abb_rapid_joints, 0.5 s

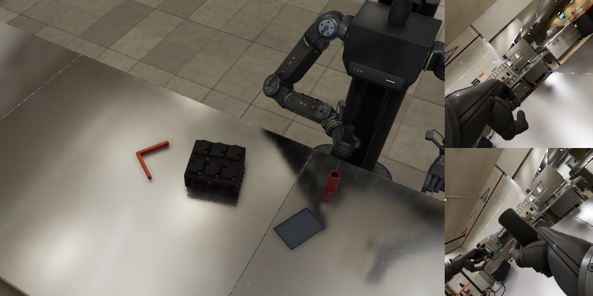R joints 22 27 -51 124 -19 -25 138, 459 66 258, 17 98 6, 98 -18 13, 0, tips 29 53 86, 16 30 59, 5 29 59, -8 25 55, -18 25 53. L joints 75 78 -73 127 35 -48 61, 546 271 286, 49 -7 -87, -86 12 -50, 3, tips 14 -28 90, 15 -51 92, 5 -37 62, -8 -34 55, -18 -33 50. Torso joints 689. Base. Camera 1448 142 1326, -56 -33 -76, -50 87 0
T_ROB_R: MoveAbsJ [22.5,27.5,-51.2,123.8,-19.3,-24.6,137.7], vmax, fine, tool0;
T_ROB_R: g_MoveTo 0.0;
T_ROB_R: Set_thumb [29.4,52.9,86.5];
T_ROB_R: Set_index [16.4,30.2,58.8];
T_ROB_R: Set_middle [4.7,28.8,58.6];
T_ROB_R: Set_ring [-7.8,25.4,55.3];
T_ROB_R: Set_little [-18.0,24.8,52.8];
T_ROB_L: MoveAbsJ [75.4,77.8,-73.2,127.0,34.9,-48.2,61.3], vmax, fine, tool0;
T_ROB_L: g_MoveTo 2.7;
T_ROB_L: Set_thumb [14.5,-28.4,90.3];
T_ROB_L: Set_index [15.0,-50.7,91.6];
T_ROB_L: Set_middle [5.4,-36.7,62.0];
T_ROB_L: Set_ring [-8.3,-33.9,55.2];
T_ROB_L: Set_little [-17.7,-32.6,49.6];
Set_torso [688.7];
Set_base [0.0,0.0,0.0];

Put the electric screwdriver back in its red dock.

T_ROB_R: MoveAbsJ [12.2,23.8,-46.5,115.8,-26.4,-12.4,136.5], vmax, fine, tool0;
T_ROB_R: Set_thumb [28.6,55.3,85.1];
T_ROB_R: Set_index [18.4,38.2,47.8];
T_ROB_R: Set_middle [4.4,37.7,48.9];
T_ROB_R: Set_ring [-8.6,37.3,44.1];
T_ROB_R: Set_little [-18.5,34.8,37.9];
T_ROB_L: g_MoveTo 2.2;
T_ROB_L: Set_index [14.9,-50.6,91.6];
T_ROB_L: Set_middle [5.4,-36.8,62.1];
T_ROB_L: Set_ring [-8.3,-33.8,55.3];
T_ROB_L: Set_little [-17.2,-32.2,49.4];
